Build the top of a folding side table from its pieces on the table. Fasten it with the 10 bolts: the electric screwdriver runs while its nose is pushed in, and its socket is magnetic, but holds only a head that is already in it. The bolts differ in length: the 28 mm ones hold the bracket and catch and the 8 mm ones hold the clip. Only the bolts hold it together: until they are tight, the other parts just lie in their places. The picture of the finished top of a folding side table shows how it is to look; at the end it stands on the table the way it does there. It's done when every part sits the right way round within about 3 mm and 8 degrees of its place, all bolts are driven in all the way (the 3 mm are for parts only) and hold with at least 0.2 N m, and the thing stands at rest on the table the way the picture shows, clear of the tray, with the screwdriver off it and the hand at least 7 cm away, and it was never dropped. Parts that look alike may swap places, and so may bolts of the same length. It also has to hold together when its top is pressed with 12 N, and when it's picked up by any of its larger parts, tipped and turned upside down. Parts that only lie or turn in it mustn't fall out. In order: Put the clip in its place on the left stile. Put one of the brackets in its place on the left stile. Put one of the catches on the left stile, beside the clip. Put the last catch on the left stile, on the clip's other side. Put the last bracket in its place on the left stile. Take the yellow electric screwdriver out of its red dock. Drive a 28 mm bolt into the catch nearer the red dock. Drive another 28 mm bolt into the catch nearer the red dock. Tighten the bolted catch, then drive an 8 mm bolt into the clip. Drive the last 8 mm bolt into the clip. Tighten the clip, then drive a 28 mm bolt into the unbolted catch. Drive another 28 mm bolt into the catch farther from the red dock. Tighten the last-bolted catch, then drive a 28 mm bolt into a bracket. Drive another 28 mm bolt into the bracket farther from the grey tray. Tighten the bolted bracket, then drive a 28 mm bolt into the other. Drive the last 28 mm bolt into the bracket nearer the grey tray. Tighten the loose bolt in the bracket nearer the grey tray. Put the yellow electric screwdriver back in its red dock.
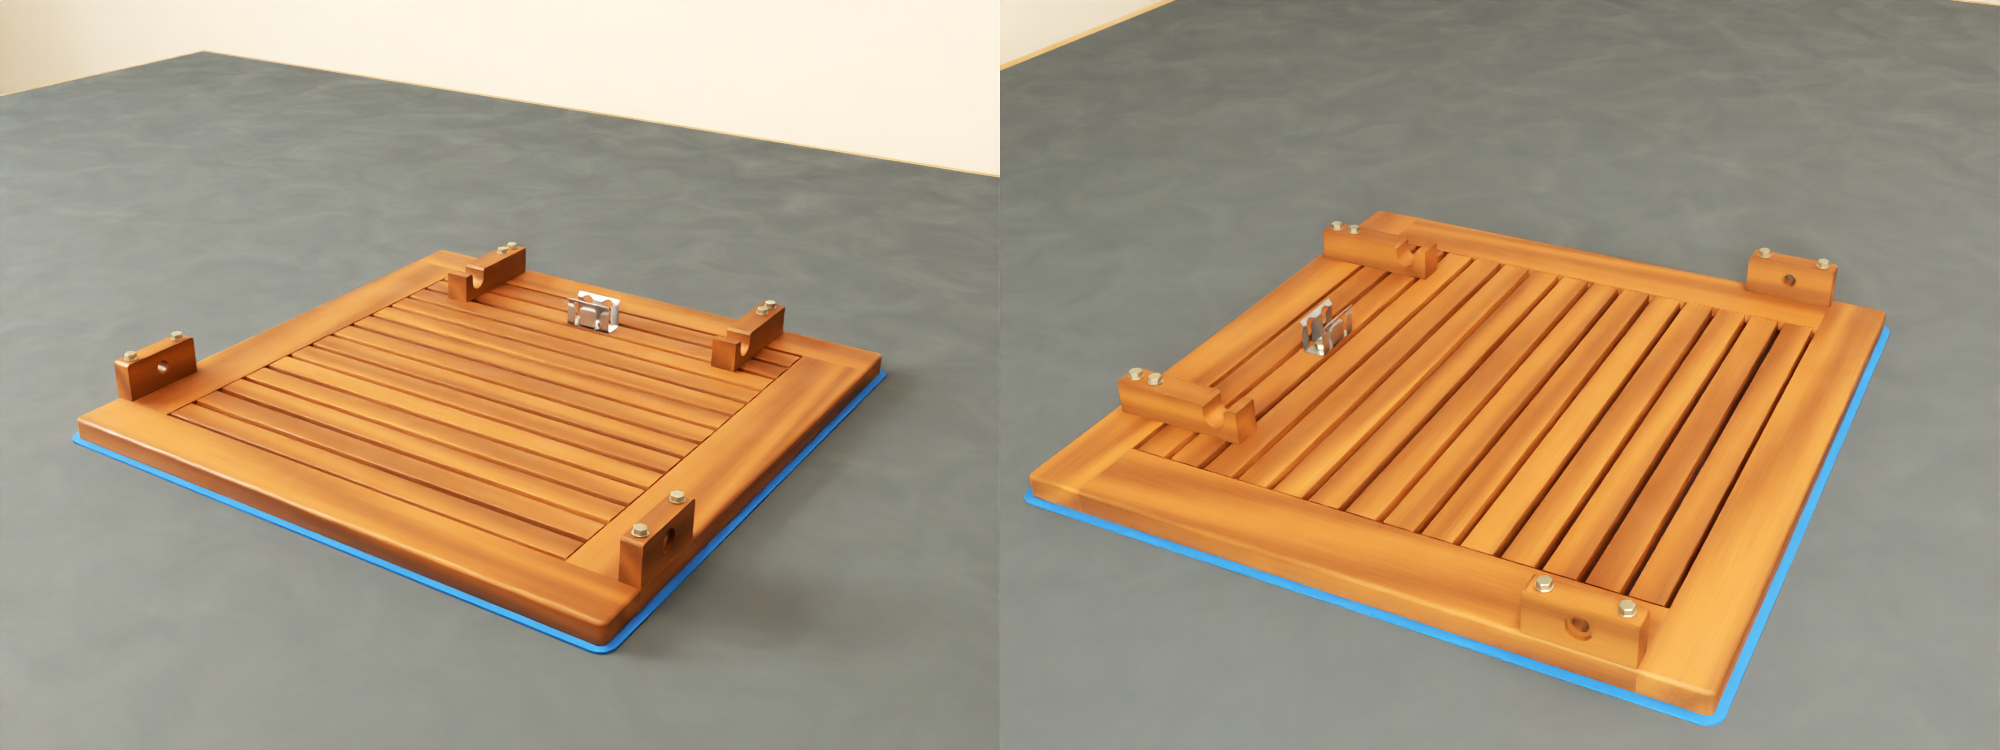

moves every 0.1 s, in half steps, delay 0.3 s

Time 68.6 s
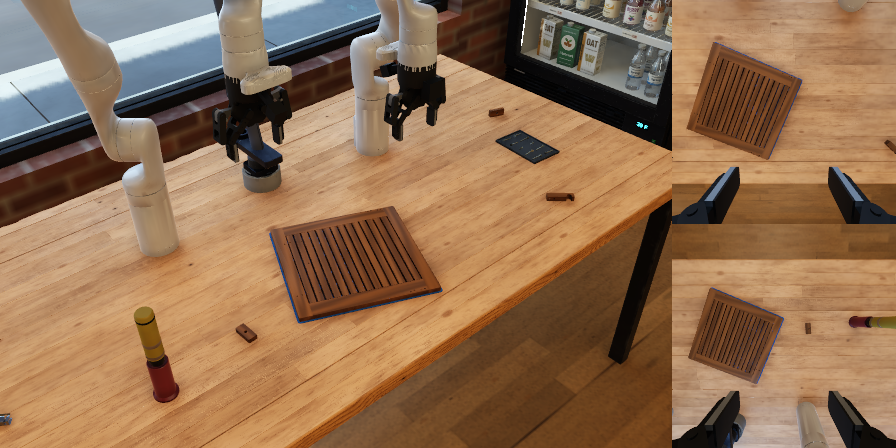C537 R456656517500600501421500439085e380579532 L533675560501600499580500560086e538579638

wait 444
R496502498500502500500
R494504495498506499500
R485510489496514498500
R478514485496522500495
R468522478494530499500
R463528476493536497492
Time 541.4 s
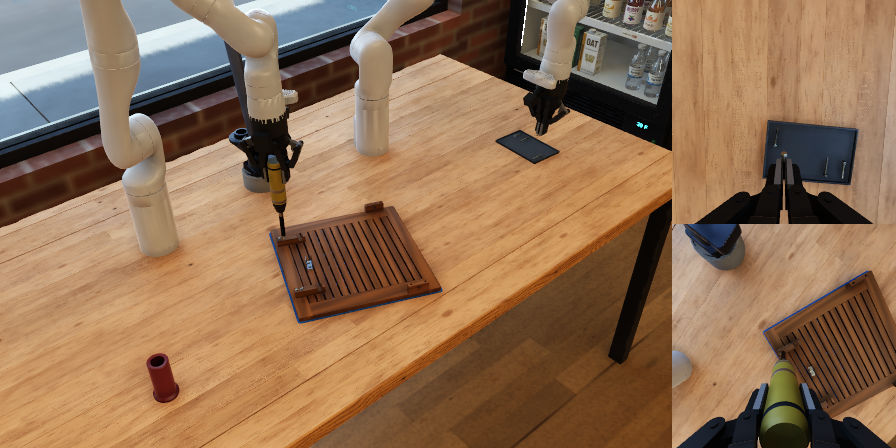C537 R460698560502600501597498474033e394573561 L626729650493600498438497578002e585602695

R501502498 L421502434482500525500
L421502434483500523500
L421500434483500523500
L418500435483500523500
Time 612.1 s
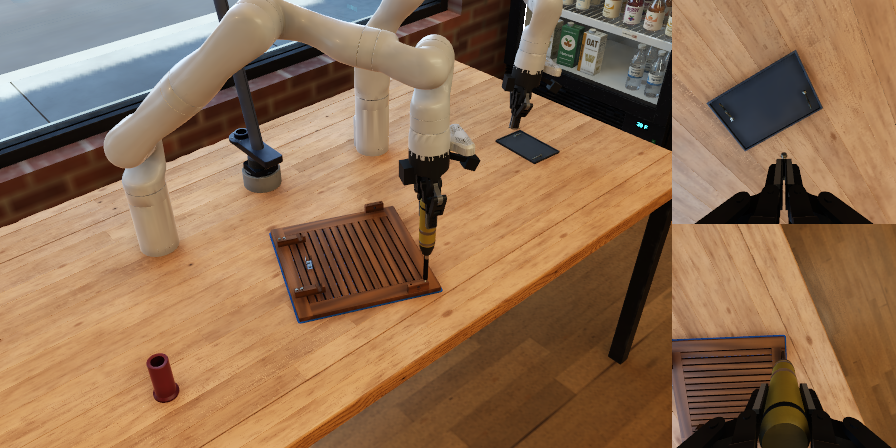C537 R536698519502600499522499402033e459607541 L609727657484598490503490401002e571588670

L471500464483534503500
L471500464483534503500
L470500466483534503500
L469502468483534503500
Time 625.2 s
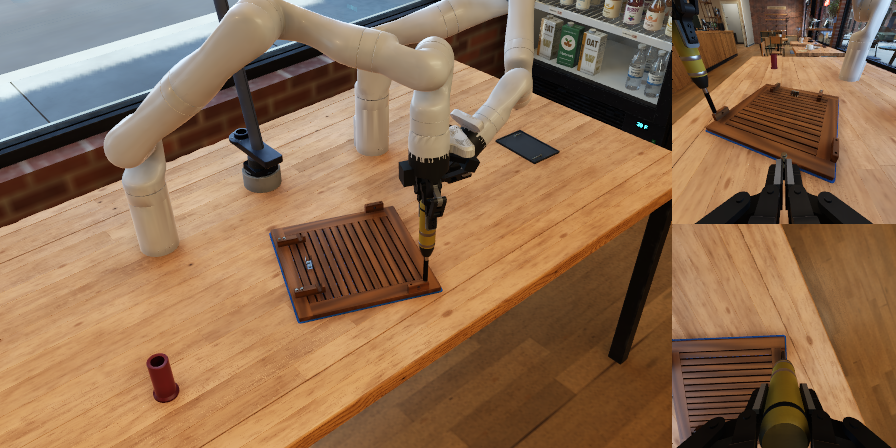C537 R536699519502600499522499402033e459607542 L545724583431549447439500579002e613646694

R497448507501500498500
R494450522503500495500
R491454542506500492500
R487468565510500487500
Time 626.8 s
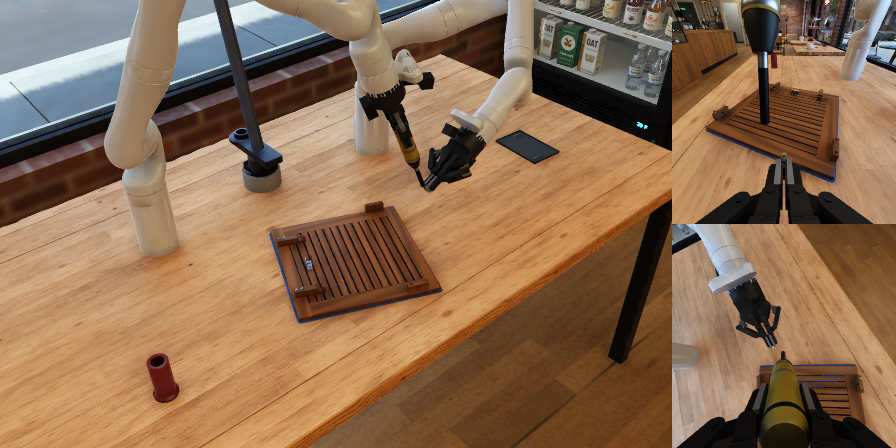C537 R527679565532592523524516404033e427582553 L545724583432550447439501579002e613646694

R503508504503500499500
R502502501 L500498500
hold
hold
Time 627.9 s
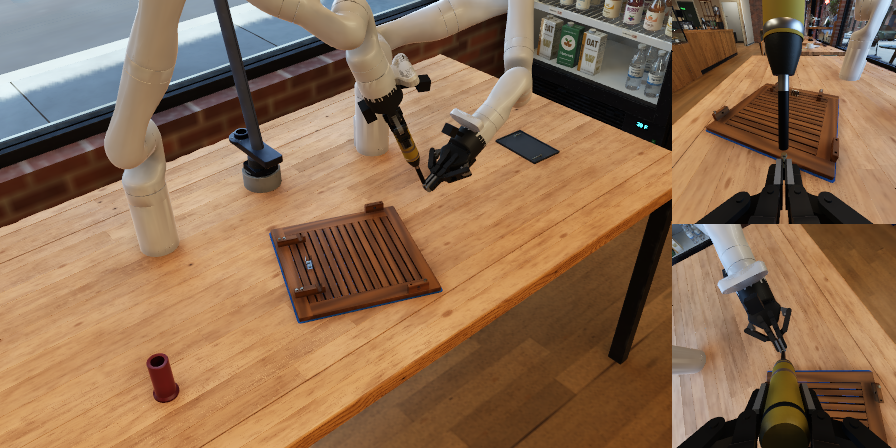C537 R528683569534591525524518405033e427582553 L545724583432550447439500579002e613645694

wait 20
R502500501
R501504503498498499500
R503508504
R501508503497492496500
R502504501494482495500
R500500500491474491500
R502498501489470490500
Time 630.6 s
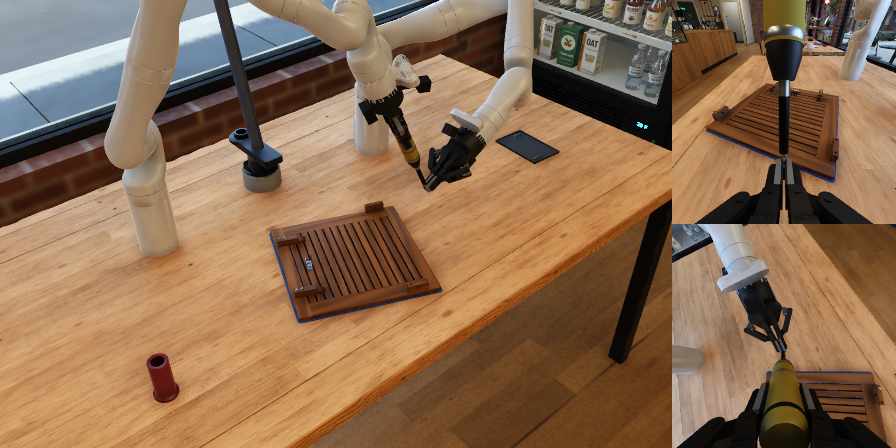C537 R528684570534591525526517405033e428582553 L545724583432550447439500579002e613645694

R500498500489468490500
R502498501489468490500
R501500498489468490500
R500500500487466490500
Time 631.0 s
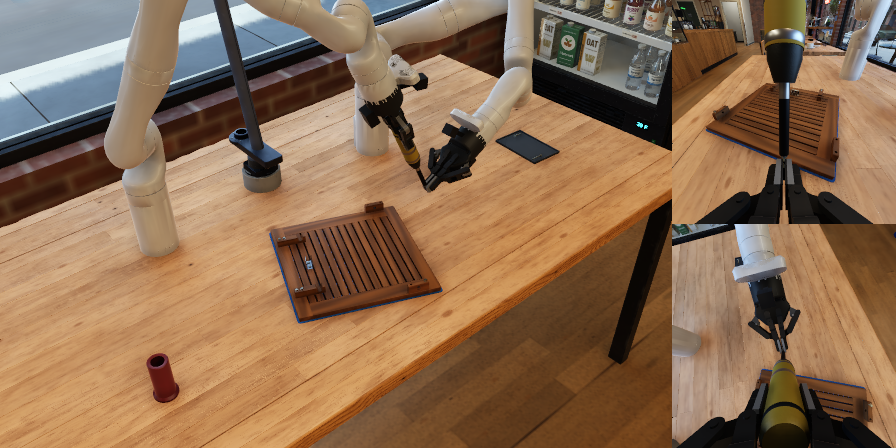C537 R528685570534590525542509410033e428582551 L545724583432550447439500579002e613645694

R498500499487466490500
R498498499487468490500
R501498498489468490500
R501498498489468490500
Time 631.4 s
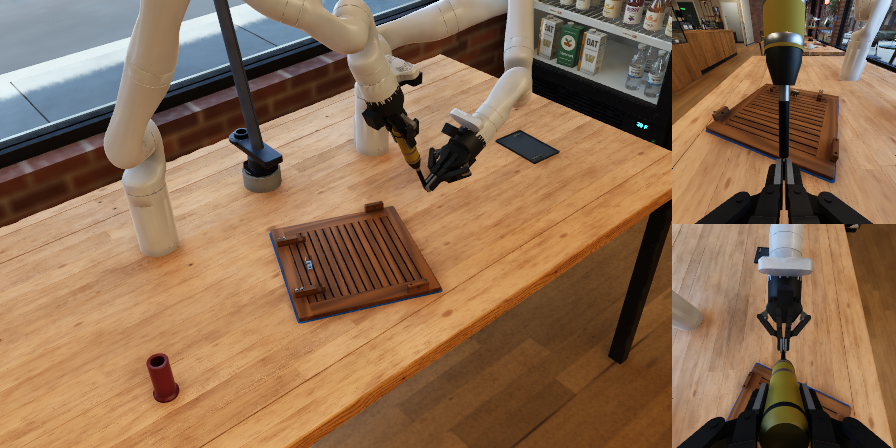C537 R529685570534590526565497424033e428583549 L545724583432550447439501579002e613645694

R501498498487468490500
R500498500487468490500
R501498498487468490500
R501500498489468490500
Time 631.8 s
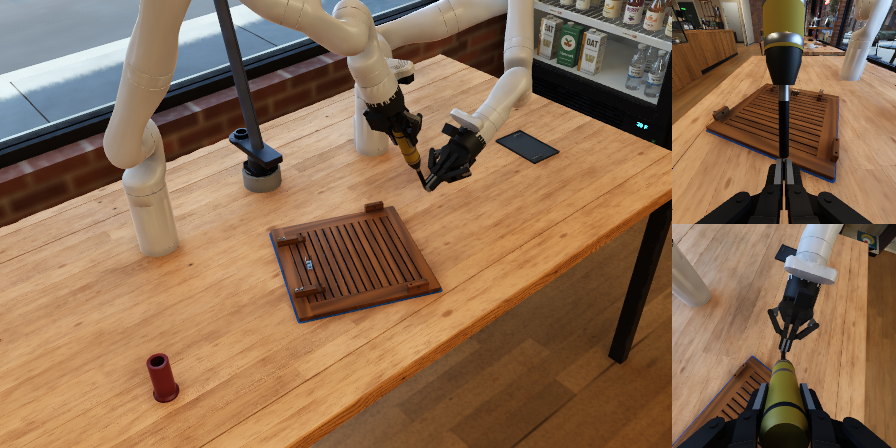C537 R529685570534590527580486442033e428584546 L545724583432550447439501579002e613645694

R500500500488474492500
R499500502492484494500
R500502500497492496500
hold
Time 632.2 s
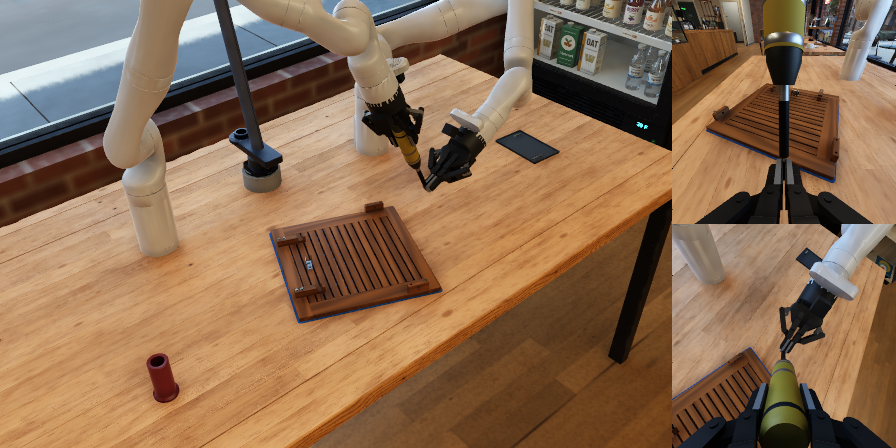C537 R529685570534590527590477464033e428584544 L545724583432550447439501579002e613645694

R500500500
hold
hold
hold
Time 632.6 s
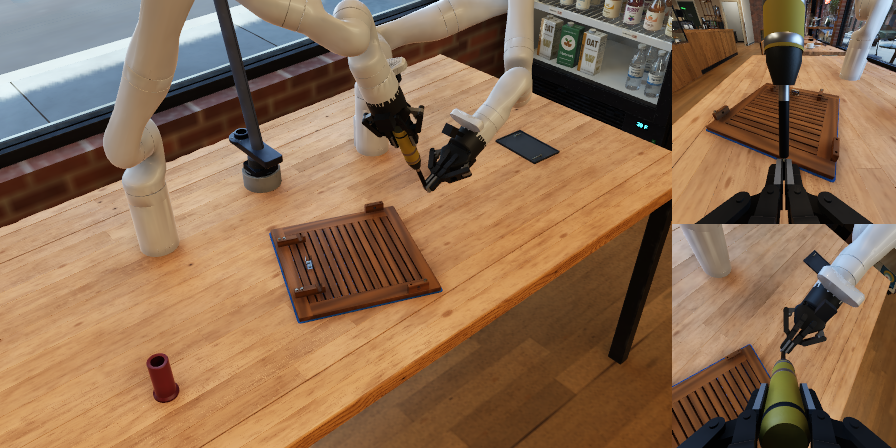C537 R529685570534590527592474470033e428584543 L545724583432550447439500579002e613645694

hold
hold
hold
hold
hold
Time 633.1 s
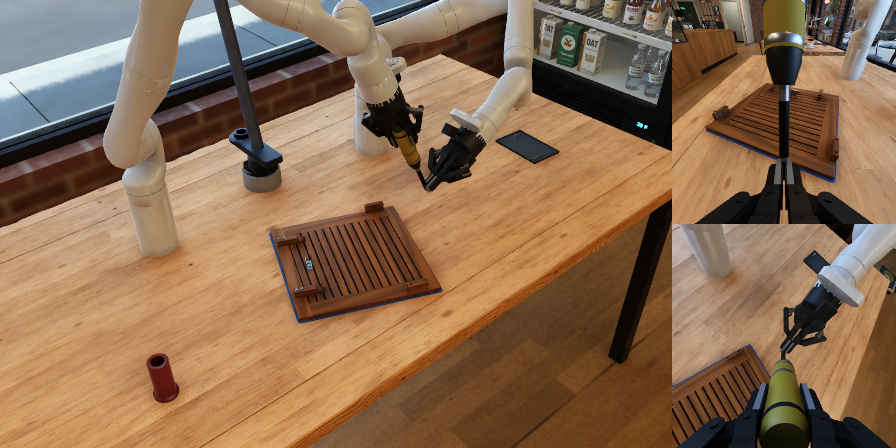C537 R529685570534590527592474470033e428584544 L545724583432550447439500579002e613645694

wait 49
L500500500499500502507
hold
hold
L500500500
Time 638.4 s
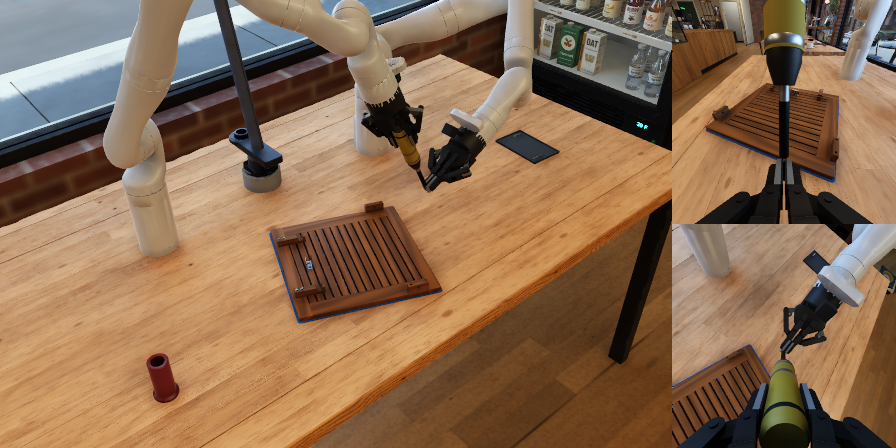C537 R529685570534590527592474470033e428584544 L545724583432550447439500579002e613645694

hold
R500494500 L505498504
R499492497 L511492510
R498490486497500501500 L525484518499500497500
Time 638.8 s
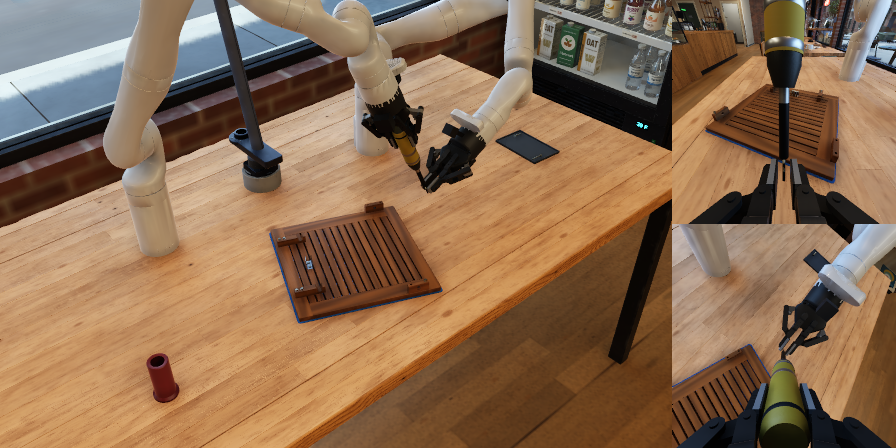C537 R529685570534590527592474470033e428584544 L545724583431549447439500579013e613646694

R498490468496500505500 L534480527501500498500
R499494446493500510500 L543482540504500495500
R499498427491500514500e523516480 L548488552506500492500
R498500411488500516500 L552498567510500485500
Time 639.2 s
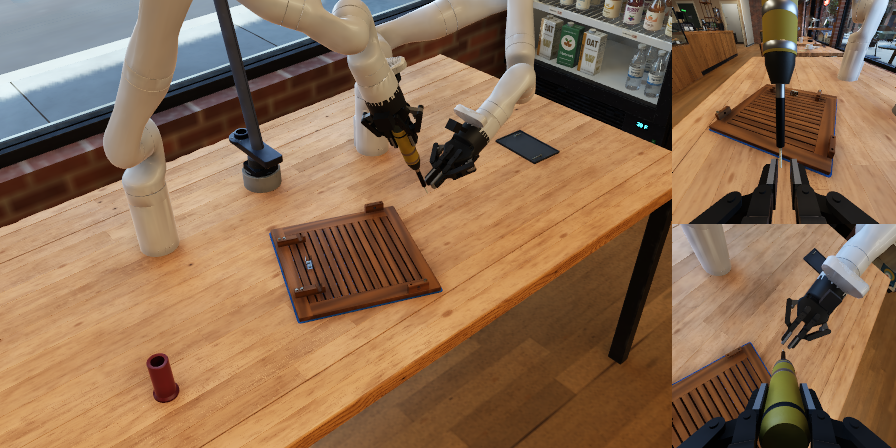C537 R529684568533591525592474470033e428584544 L548722586432550447439501579013e612644697

R498498397485500517500 L553508579513502482500
R501498392484500519500 L559516581517502479500
R505500392484500519500 L564520579517502477503
R505506392484500519500 L565520577517502477500
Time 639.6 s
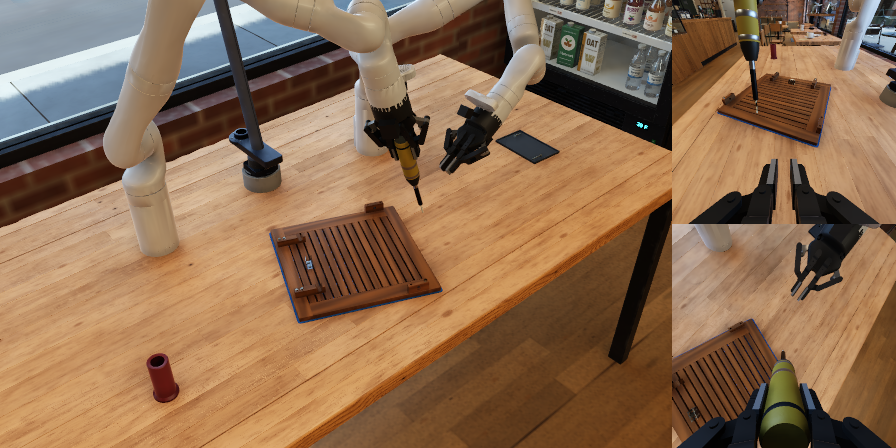C537 R528684552524595518594482472033e432587541 L559720598436558449439502579013e605635706

R502512394484500519500 L562520578517502477496
R501520410486500515500 L563520581518502475500
R502526435488500512500 L564520584518504475500
R503528461492500507500 L564518584518504475500
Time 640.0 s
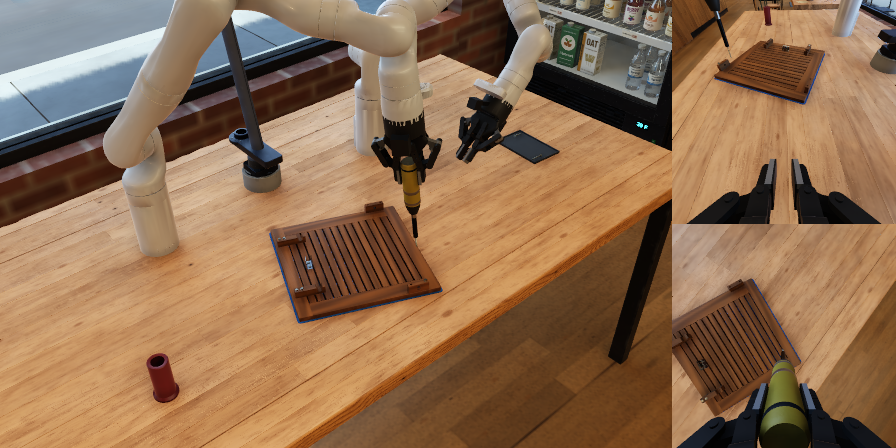C537 R529684530510599508596492473033e442594537 L572724615446572457440502580016e596623711

R501524480496500505500 L563516581517502477500
R502516492 L565512582517502477500
R501510498 L567510583518502475500
R500504500 L569504579518502475500
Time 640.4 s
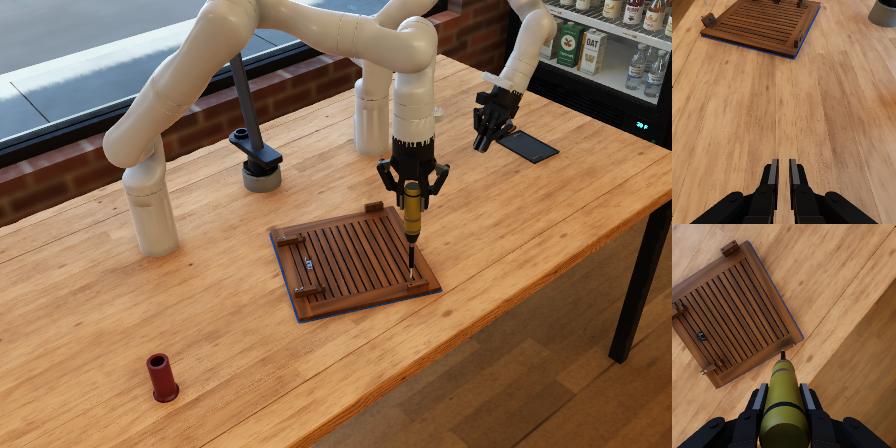C537 R529689518502600501596498473033e450602534 L583727630457584466442503581011e587614713

L568502577518502475500
L565502577517502477500
L562506580517502477500
L559514581517502477500
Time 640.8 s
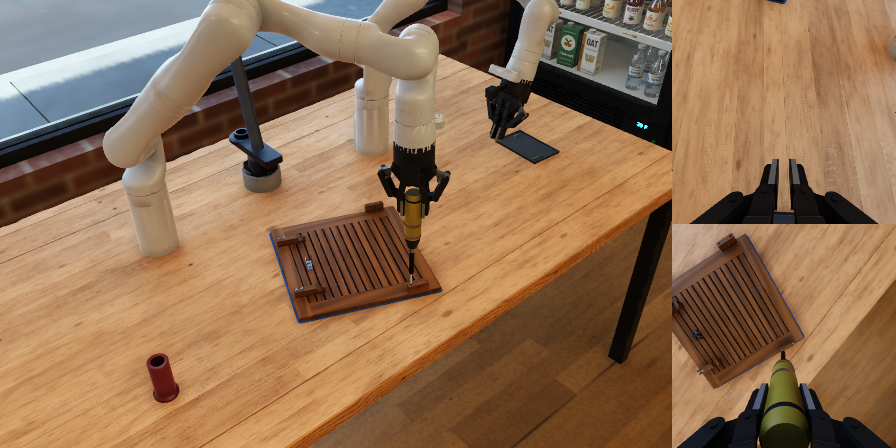C537 R529692517502600500596499473033e451603533 L599729649474594479443502582011e580607714

L556522578518502475500
L550532568517502479500
L542538556515502483500
L529540536510502487500
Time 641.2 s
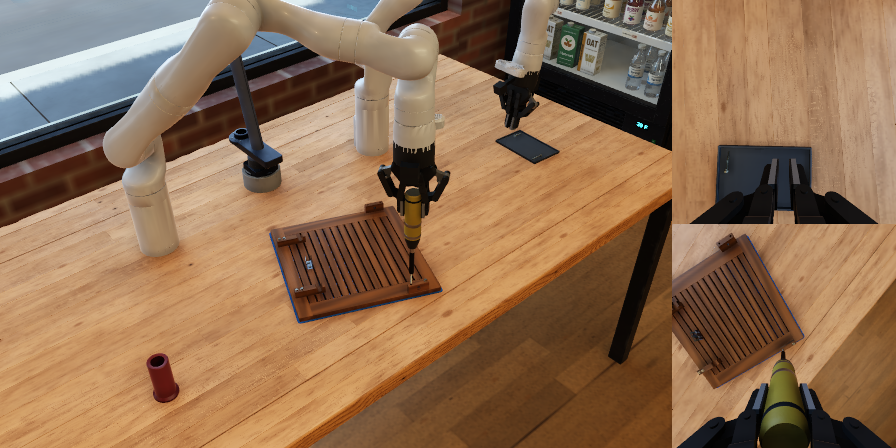C537 R529692517502600500596498473033e451602533 L612731666489599491445501583011e575603713

L517536519507502490500
L508524506
L504514500
L501506498
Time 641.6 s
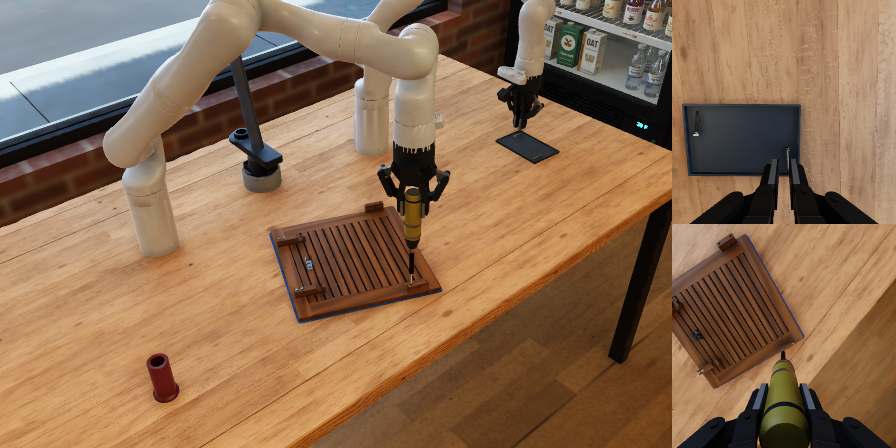C537 R529692517502600500596498473033e451602533 L620739677500600500445500584011e576603712

hold
hold
hold
hold
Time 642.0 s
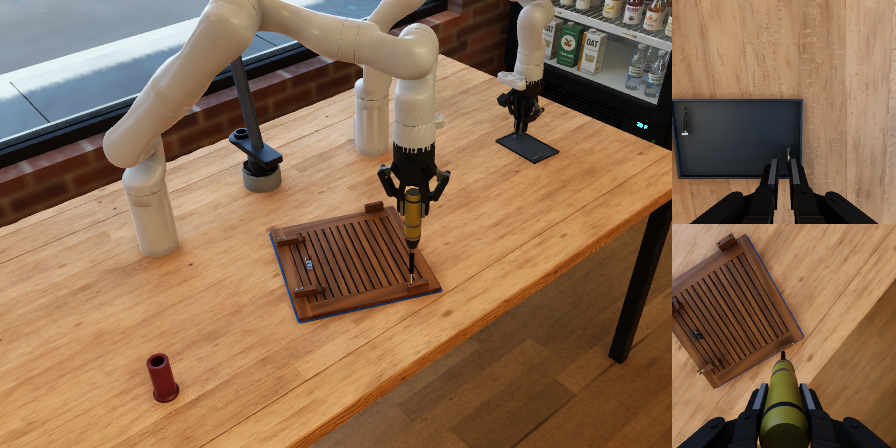C537 R529692517502600500596498473033e451602533 L621742677501600501446500584011e578604711

hold
hold
hold
hold
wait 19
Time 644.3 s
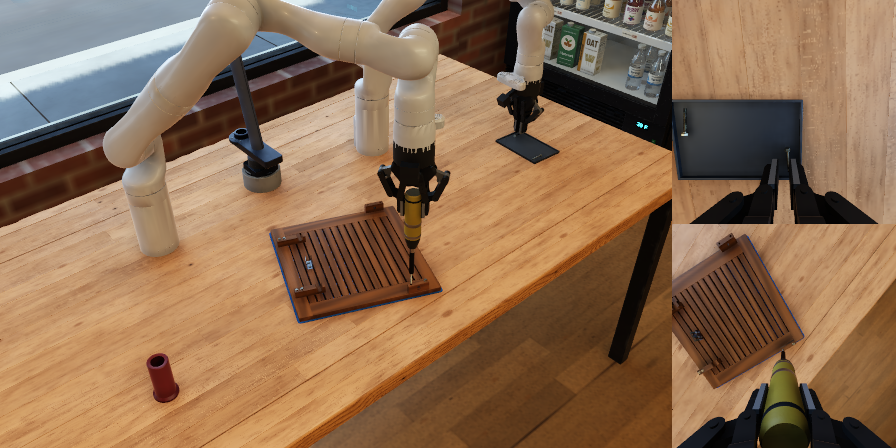C537 R529692517502600500596498473033e451603533 L621742677501600501446500584011e578604711

L503504499
L504508497
R500500500 L504512497
R500504500 L503510499
R502504501 L503508499
R502504501 L502506496
R502502501 L503502495
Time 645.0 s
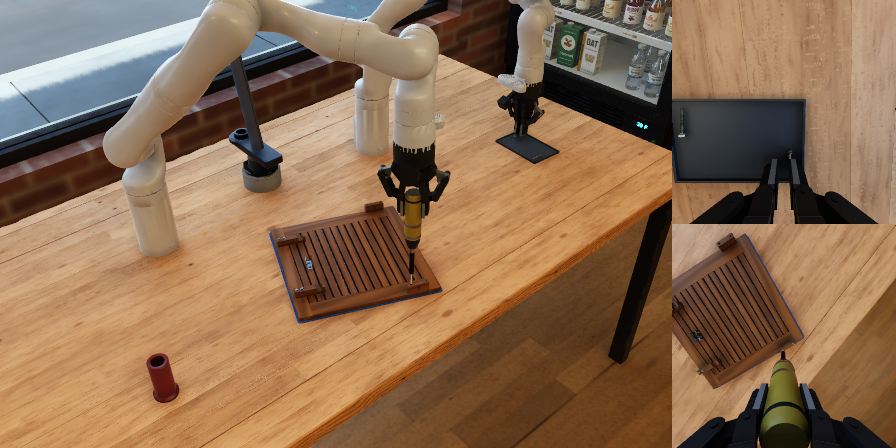C537 R529692517502600500596498473033e451603533 L621743677501600501446500584011e580605711

R500502500 L503502493
R500502500 L506502492
L507502490
L507502490
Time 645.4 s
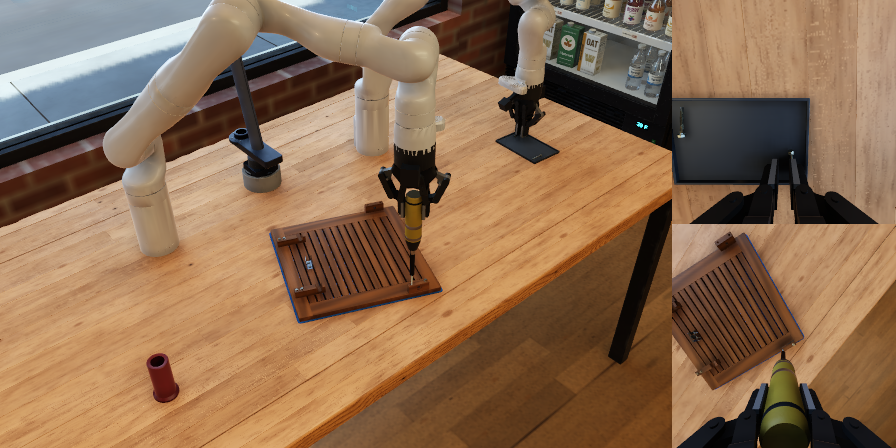C537 R529693517502600500596498473033e451603533 L622744676501600501446500584011e581605710

L507500490
L505498494
L505494494
L504490497
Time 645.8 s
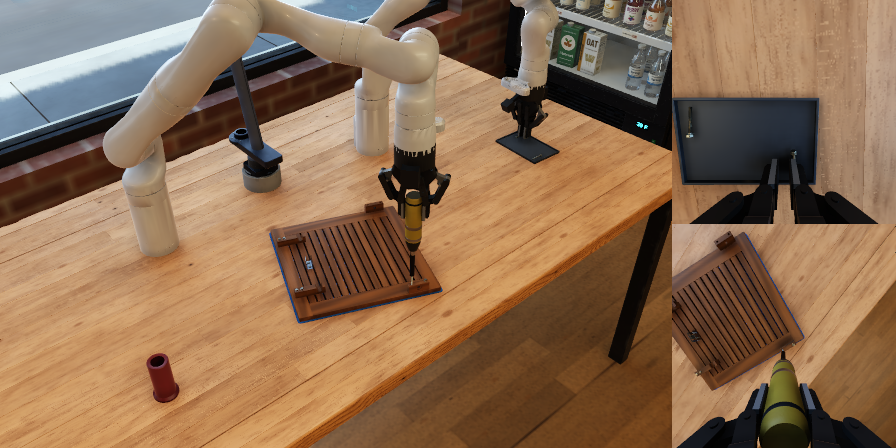C537 R529693517502600500596498473033e451603533 L623744674501600501446500584011e582606709

L504488497
L500492500
hold
hold
